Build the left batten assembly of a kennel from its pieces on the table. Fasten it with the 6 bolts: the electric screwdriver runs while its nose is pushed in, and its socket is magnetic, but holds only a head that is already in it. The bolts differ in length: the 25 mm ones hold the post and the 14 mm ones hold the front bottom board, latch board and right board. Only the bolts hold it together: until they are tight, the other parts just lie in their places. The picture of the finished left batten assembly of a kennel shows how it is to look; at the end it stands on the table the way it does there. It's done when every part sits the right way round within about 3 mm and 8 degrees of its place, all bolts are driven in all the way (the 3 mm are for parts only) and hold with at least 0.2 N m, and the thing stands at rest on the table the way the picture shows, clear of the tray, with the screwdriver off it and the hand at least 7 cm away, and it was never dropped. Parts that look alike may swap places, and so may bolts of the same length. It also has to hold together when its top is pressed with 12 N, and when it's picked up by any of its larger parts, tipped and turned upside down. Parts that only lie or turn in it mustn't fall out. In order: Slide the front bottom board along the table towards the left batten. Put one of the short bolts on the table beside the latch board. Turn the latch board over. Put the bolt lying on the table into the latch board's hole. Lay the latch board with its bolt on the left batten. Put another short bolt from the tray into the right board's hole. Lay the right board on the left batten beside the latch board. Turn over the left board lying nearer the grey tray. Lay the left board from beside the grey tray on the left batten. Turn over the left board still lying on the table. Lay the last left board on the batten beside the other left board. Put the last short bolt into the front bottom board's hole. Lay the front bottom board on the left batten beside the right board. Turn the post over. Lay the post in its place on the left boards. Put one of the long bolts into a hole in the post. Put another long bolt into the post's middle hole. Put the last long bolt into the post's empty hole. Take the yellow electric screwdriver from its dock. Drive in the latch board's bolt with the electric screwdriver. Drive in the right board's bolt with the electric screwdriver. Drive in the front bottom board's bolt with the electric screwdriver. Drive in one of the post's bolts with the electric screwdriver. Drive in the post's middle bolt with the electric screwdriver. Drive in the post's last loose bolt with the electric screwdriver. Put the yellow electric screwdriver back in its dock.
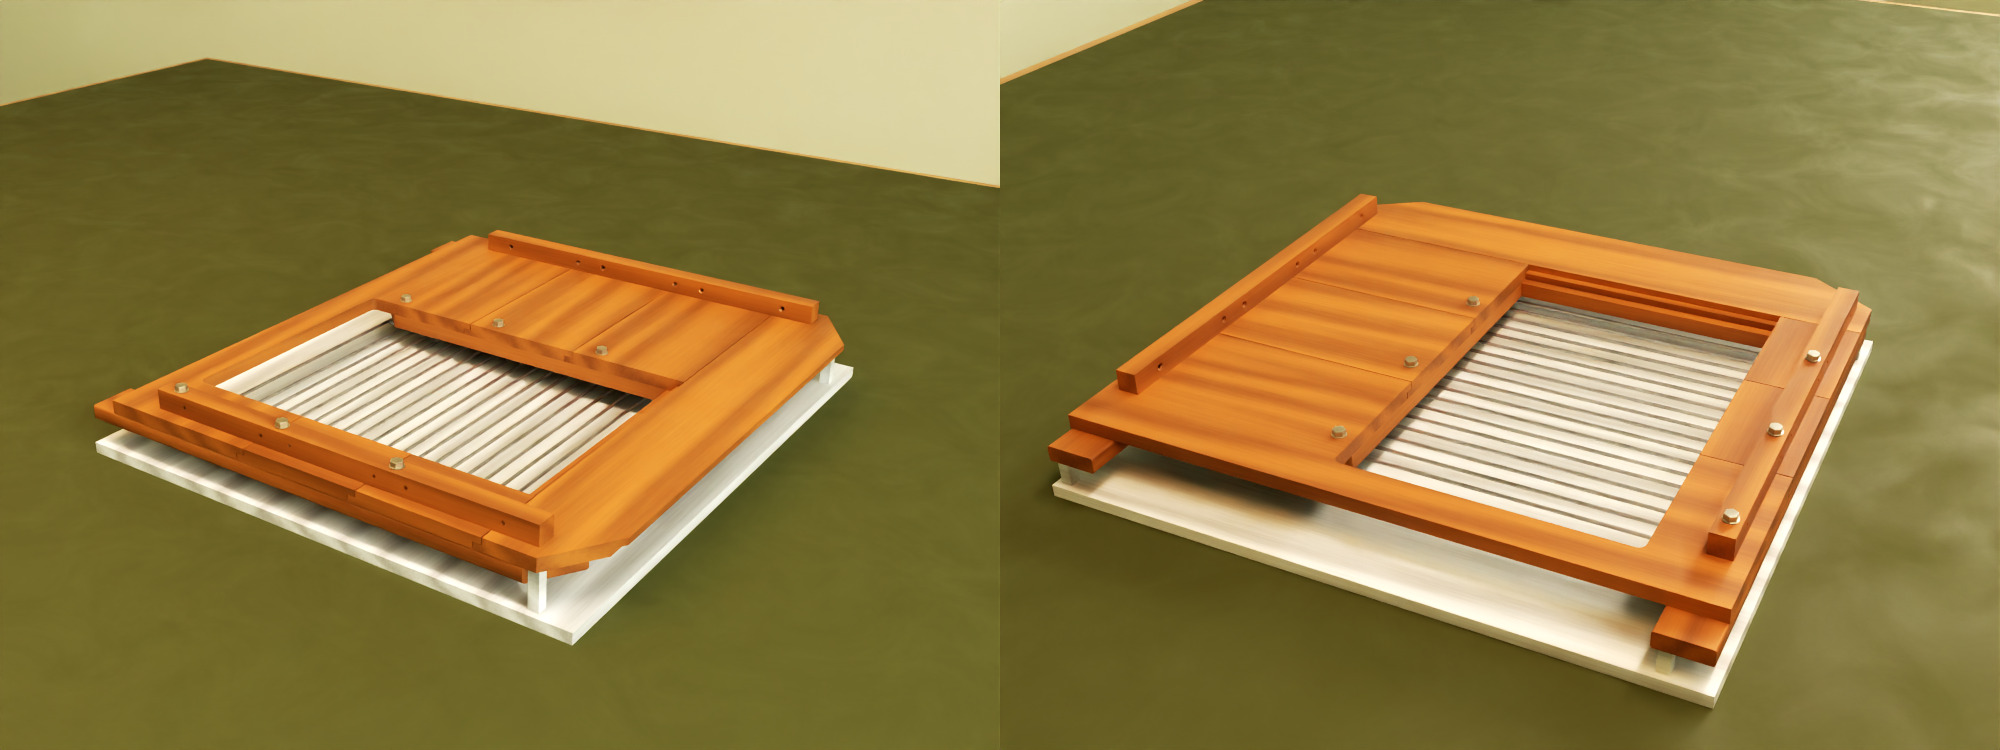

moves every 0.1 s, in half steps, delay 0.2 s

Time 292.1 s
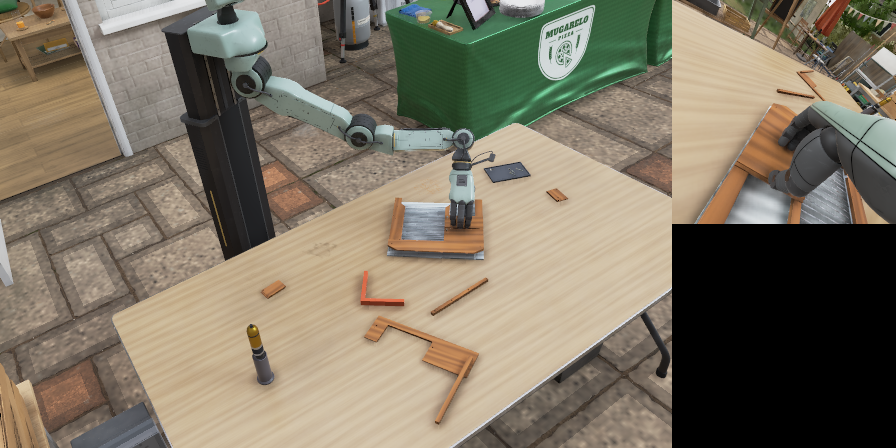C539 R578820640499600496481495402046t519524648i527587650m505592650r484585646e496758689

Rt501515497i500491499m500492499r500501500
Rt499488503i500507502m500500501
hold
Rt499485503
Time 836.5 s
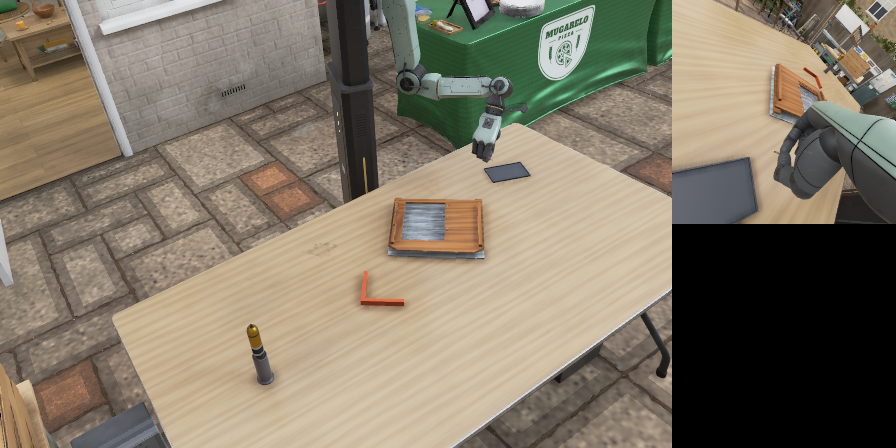C539 R610810710495600502447499415000t523547628i525563631m508552586r486548577e548756775

R412492458515484525500
R413496458514484527500
R413496458512484528500
R412498458512484528500
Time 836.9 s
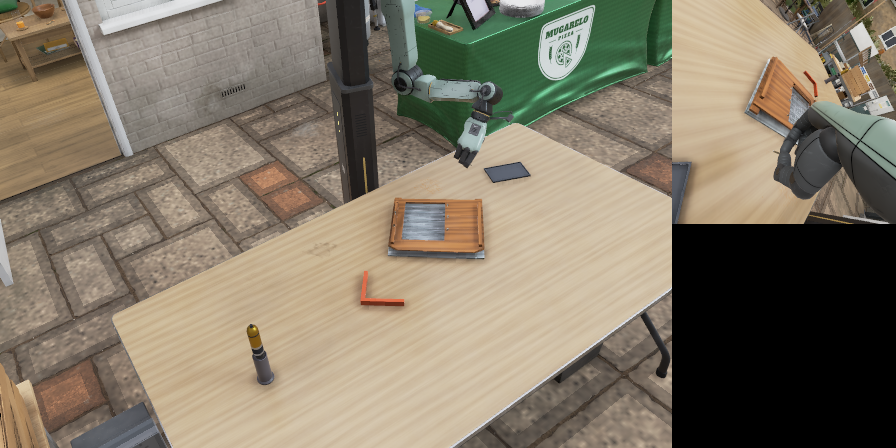C539 R590807701477596514458503409000t523547628i525563631m508552586r486548577e544756776

R412500458510482528500
R412500458510482528500
R412502458510484528500
R412504460508484529500
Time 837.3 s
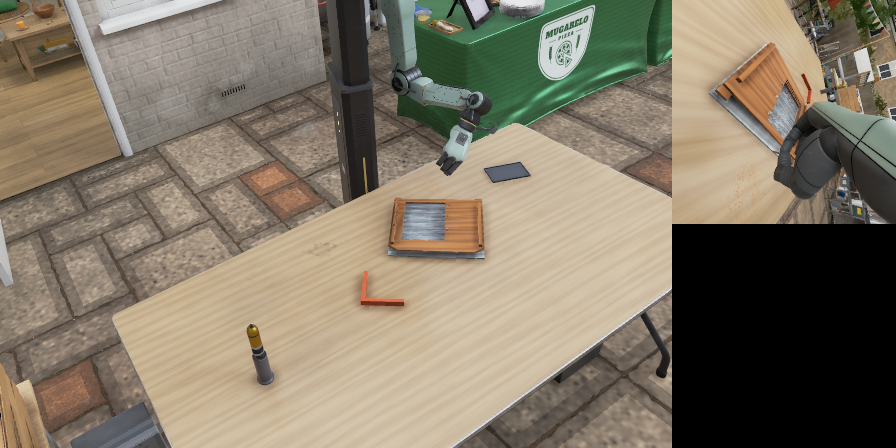C539 R567806691453586519471505404000t523547628i525563631m508552586r486548577e543756775

R412508460506482529500
R410512461506482529500
R410516461506482529500
R413520462506482529500
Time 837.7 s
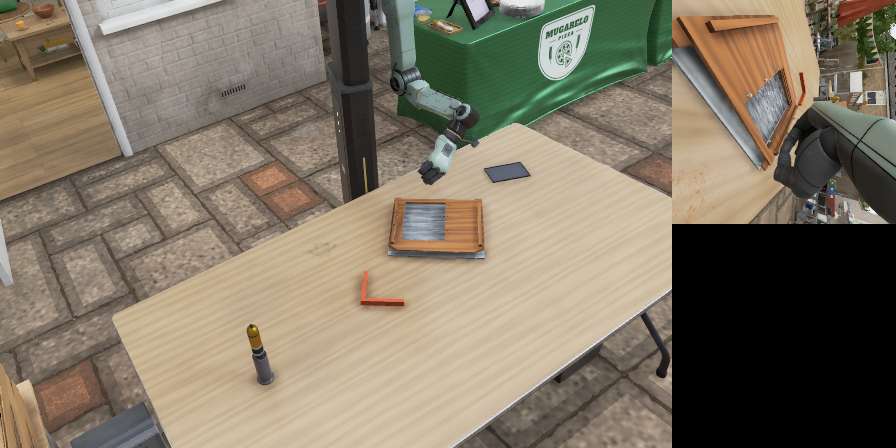C539 R547807681434573518481507402000t523547628i525563631m508552586r486548577e542756775

R421522464503484526500
R434522471502486522500
R452522478500488516500
R471520485501492510500
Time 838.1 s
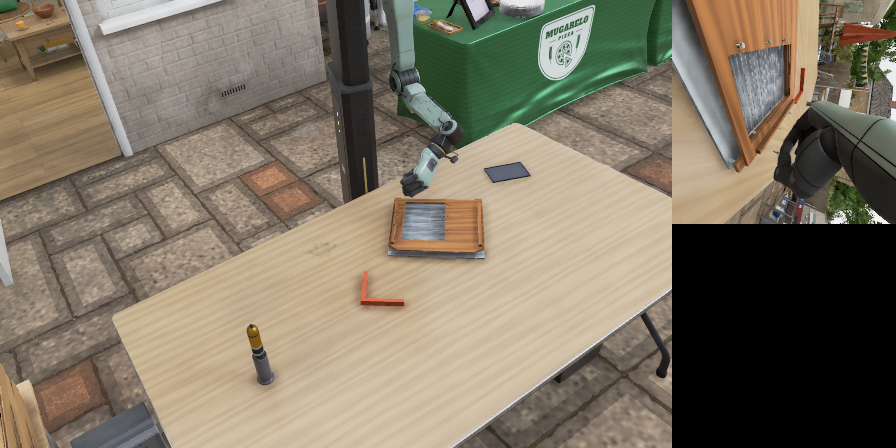C539 R528811673419557513491509401000t523547628i525563631m508552586r486548577e541756774

R488516493499496504500
R499510498t499501500
R502506499
hold
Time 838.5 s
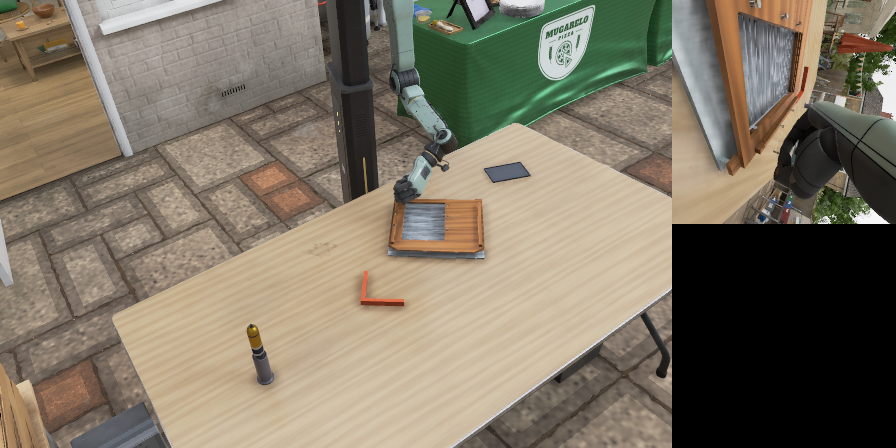C539 R522814671415552510494510401000t523547628i525563631m508552586r486548577e541756773

hold
hold
hold
hold
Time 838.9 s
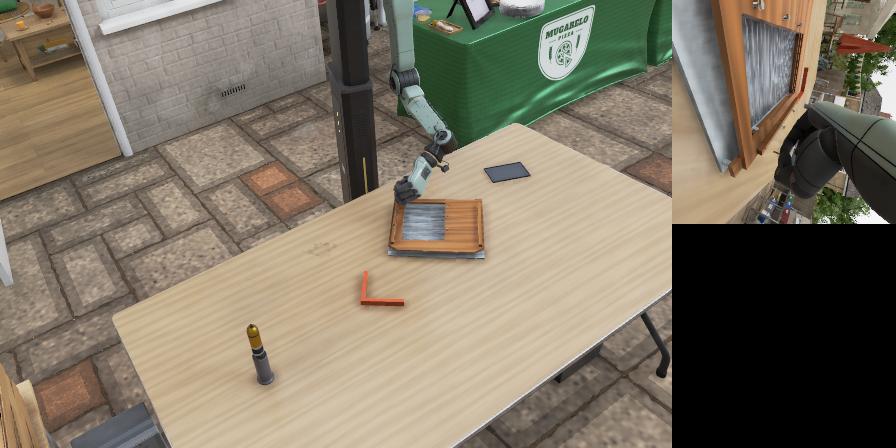C539 R522815671415552509495509401000t522547629i525563631m508552586r486548577e541756773

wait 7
Rt501501500
hold
hold
Rt500501499
hold
hold
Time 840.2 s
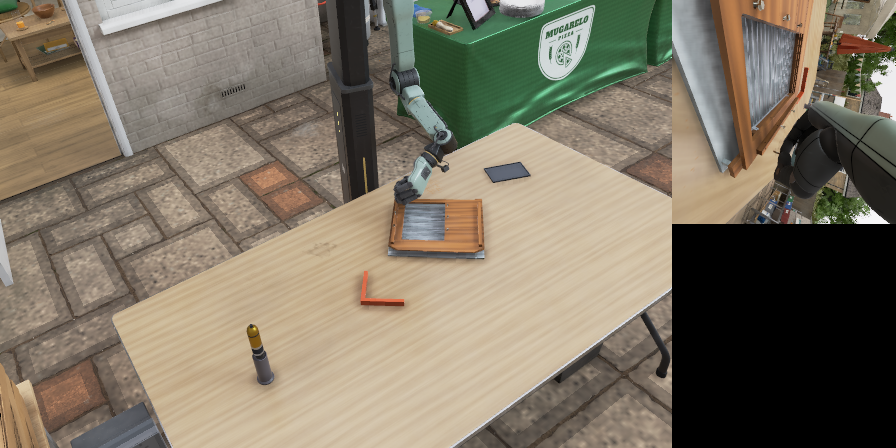C539 R522815671415552509495509401000t522547629i525563631m508552586r486548577e541756773

hold
hold
hold
hold
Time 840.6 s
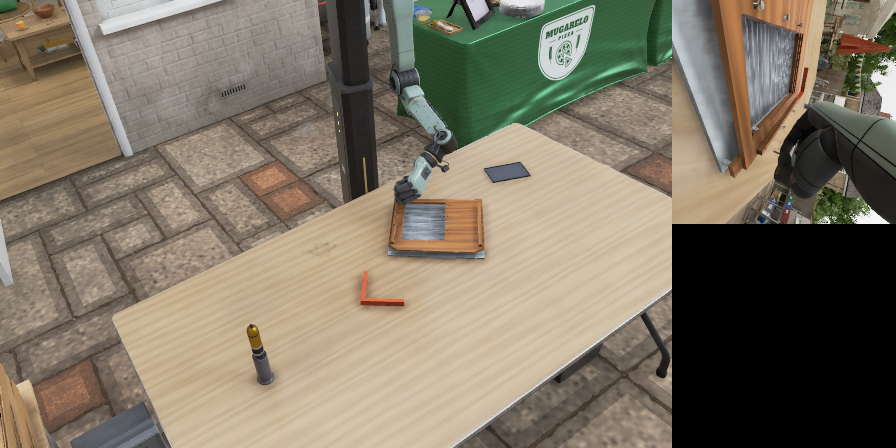C539 R522815671415552509495509401000t522547628i525563631m508552586r486548577e541756773

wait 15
R502506499
R502512501
R502512501
R502512499
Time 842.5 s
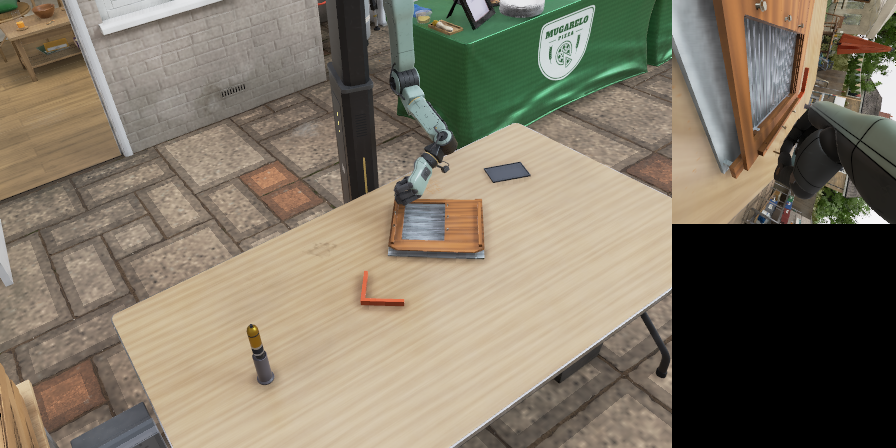C539 R522816671415552509495509401000t522547628i525563631m508552586r486548577e541756772

R500508500
R498504501
R496504499
R496504499
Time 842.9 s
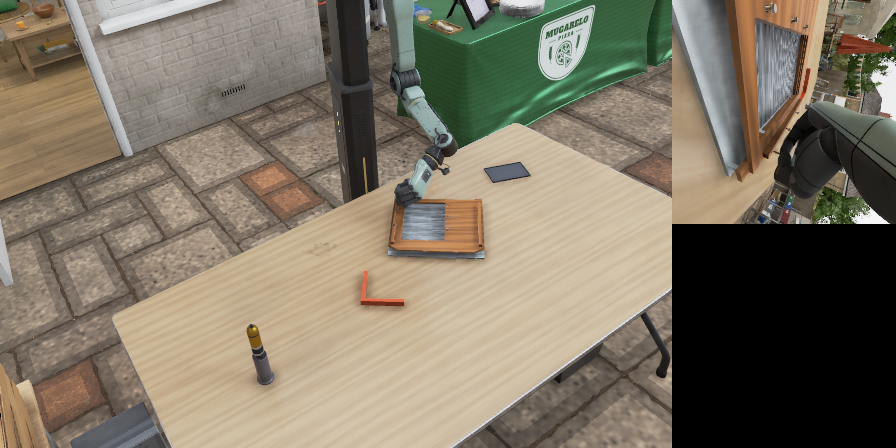C539 R522818670415552509495509401000t522547628i525563631m508552586r486548577e541756772

R498504501
R500504500
R502504499
R504504501
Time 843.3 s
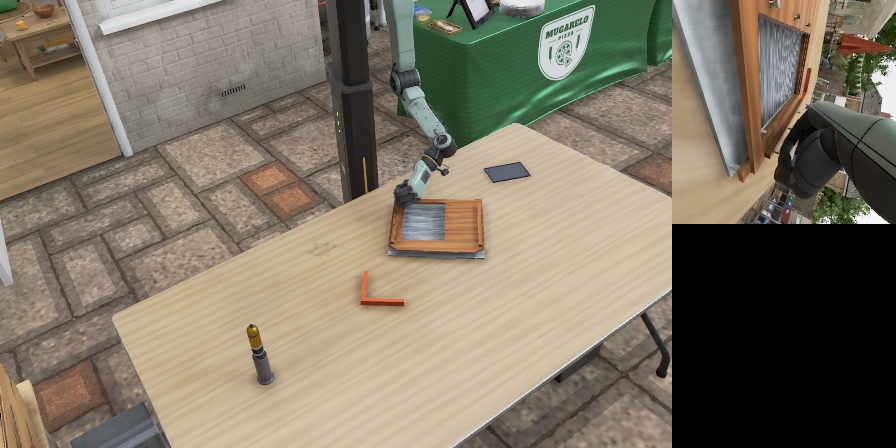C539 R522819670415552509495509401000t522547628i525562631m508552586r486548577e541756771

R504504501
R504504501
hold
R502502501
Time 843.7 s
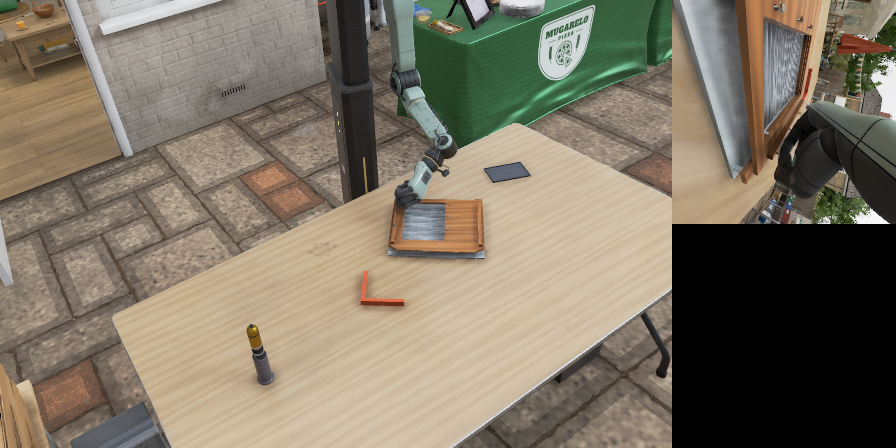C539 R523820670415552509495509401000t522548628i525562631m508552586r486548577e542756771

hold
hold
hold
hold
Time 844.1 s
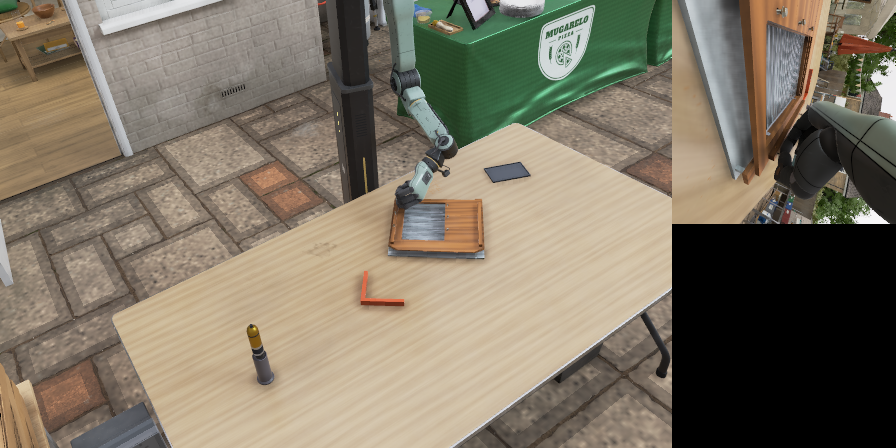C539 R523820671415552509495509401000t522547628i525563631m508552586r486548577e542756771

hold
hold
hold
Rt500501500
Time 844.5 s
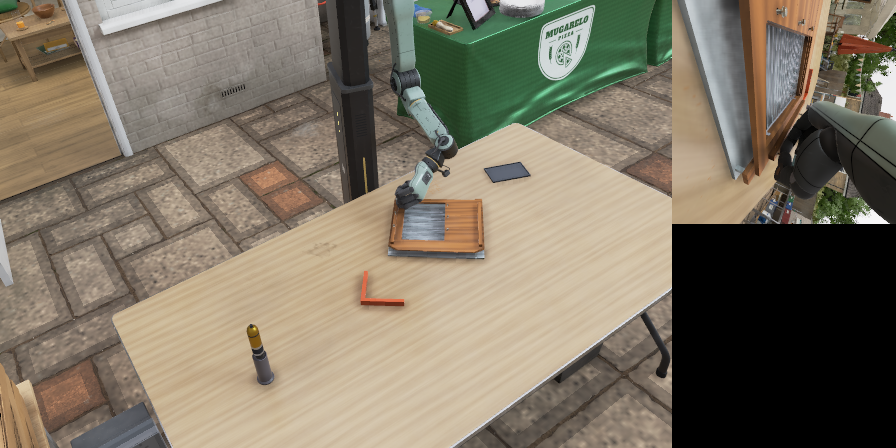C539 R523820671415552509495509401000t522547628i525563631m508552586r486548577e542756771

Rt500499500i500501500
hold
hold
Rt500496500i499506500m500500501r500500501
